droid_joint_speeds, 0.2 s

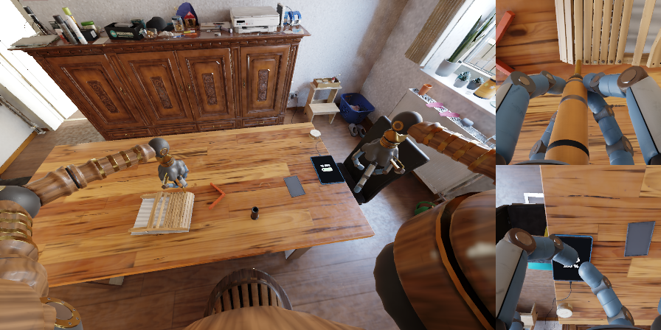R joints 92 83 -101 104 80 -81 -32, 518 -632 318, 0 -1 -100, 70 71 0, 9, tips 0 -15 163, 146 0 158, 0 14 163, -146 0 158. L joints 52 73 -108 95 70 -74 -3, 668 284 178, 1 0 -100, -63 78 -1, 20, tips 0 21 178, 24 -11 178, -8 -19 176, -15 9 175. Torso joints 514. Base. Camera 111 -13 992, 61 -9 -79, -14 -99 0

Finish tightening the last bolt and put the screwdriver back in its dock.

[0.00, 0.00, 0.00, 0.00, 0.00, 0.00, 0.00, 0.95, 0.000, 0.000, 0.000, 0.000, 0.000, 0.000, 0.000, 0.000, 0.000, 0.000, 0.000, 0.000, 0.00, 0.00, 0.00, 0.00, 0.00, 0.00, 0.00, 0.97, 0.000, 0.000, 0.000, 0.000, 0.000, 0.000, -0.005, 0.000, 0.001, 0.000, 0.000, 0.000, 0.000, 0.000, 0.000, 0.00]
